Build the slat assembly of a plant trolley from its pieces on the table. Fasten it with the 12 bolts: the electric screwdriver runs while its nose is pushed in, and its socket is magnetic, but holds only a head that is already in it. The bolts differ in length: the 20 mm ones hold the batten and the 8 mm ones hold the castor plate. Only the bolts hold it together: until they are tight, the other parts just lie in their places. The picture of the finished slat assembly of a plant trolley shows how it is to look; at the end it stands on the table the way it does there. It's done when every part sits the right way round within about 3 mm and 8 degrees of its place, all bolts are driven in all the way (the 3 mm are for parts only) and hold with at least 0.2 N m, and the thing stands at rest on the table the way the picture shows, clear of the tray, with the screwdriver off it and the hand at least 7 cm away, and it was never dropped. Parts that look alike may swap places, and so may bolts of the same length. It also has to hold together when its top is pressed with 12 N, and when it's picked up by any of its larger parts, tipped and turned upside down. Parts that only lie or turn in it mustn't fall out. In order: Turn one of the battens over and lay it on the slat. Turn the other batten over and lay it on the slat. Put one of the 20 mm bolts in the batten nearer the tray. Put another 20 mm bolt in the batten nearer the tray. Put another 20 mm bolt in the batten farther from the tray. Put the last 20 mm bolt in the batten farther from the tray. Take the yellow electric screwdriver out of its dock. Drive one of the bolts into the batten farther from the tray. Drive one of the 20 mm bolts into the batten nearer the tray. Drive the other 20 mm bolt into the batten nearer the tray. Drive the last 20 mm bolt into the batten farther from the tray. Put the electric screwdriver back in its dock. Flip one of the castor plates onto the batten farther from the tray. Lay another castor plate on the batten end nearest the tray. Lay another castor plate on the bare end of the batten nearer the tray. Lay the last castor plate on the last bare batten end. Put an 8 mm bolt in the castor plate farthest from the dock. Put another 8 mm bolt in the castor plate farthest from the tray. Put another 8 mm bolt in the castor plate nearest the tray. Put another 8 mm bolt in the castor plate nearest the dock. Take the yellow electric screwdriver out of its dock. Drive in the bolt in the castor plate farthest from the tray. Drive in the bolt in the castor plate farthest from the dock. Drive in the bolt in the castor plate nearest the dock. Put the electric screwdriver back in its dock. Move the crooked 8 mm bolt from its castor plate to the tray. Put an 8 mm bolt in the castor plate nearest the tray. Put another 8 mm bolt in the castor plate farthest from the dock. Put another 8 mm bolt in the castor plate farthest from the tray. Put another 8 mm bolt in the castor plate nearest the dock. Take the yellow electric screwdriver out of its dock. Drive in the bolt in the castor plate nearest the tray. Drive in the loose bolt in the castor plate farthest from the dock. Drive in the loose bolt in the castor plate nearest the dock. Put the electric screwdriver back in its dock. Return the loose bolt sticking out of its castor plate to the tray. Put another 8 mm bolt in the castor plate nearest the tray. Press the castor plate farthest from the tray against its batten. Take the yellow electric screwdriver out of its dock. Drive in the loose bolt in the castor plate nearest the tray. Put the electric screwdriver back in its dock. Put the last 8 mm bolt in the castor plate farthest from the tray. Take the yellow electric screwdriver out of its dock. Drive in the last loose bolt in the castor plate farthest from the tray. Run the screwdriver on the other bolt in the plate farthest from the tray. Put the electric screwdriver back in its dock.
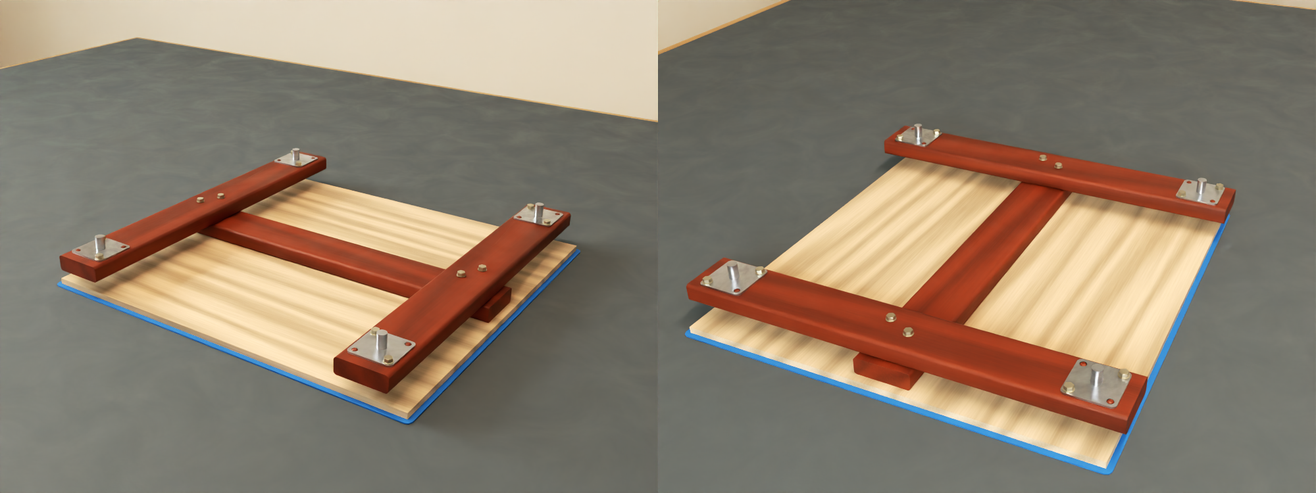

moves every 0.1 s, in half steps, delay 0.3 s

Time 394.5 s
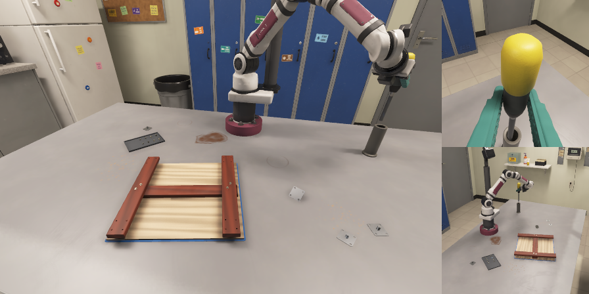C531 R639547414569548554561501421029

R500580494
R500574496
R500564498
R500548500
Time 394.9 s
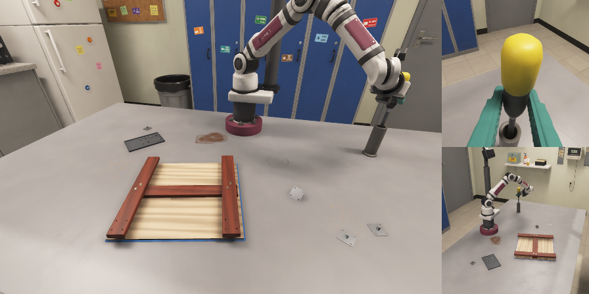C531 R640560414569548555562501421029

R500538502
R500526500
R498518498
R498512498
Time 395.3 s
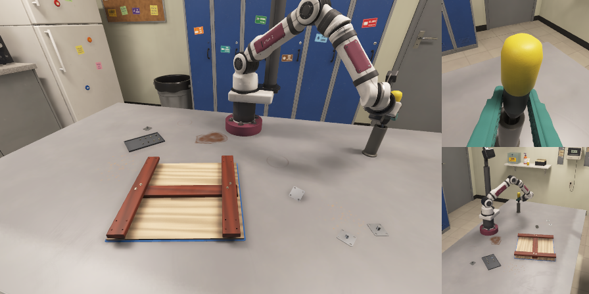C531 R640574413569548554562501421029

R498508500
R500504500
hold
hold
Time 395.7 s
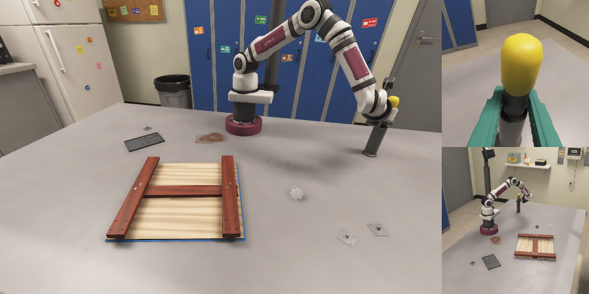C531 R640576414569548554562501421029

hold
hold
R502502498500500500521
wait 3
R498500500
